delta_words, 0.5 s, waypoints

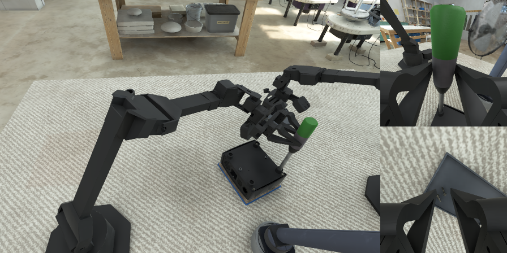R 355 591 645, -4 100 5, 74 0 67, 22. L 298 406 348, 73 17 -66, -67 0 -74, 32. Camera 625, 3 73 68, 100 -5 0

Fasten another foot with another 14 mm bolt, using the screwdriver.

R right 0 tipaway 0 L down 1 close 4
